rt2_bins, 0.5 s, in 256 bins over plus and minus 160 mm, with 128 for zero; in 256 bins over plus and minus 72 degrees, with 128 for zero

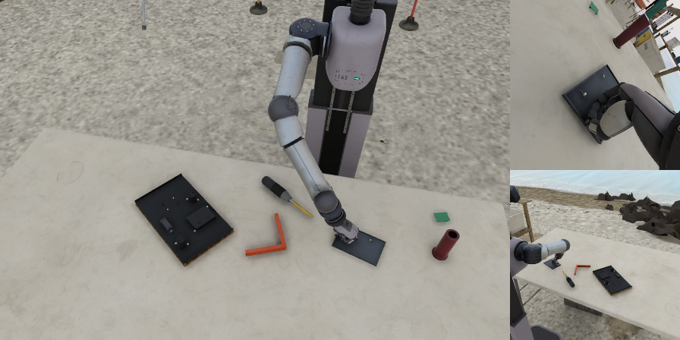R 509 58 0, -2 -10 -99, 17 98 -10, 0, tips 15 33 90, 16 44 90, 6 38 53, -9 35 47. Base. Camera 1225 -71 1125, -64 -14 -76, -21 98 -1

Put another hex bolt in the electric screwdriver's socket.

0 128 128 132 128 128 128 254 128 126 129 127 129 129 128 128 129 128 128 128 128 128 128
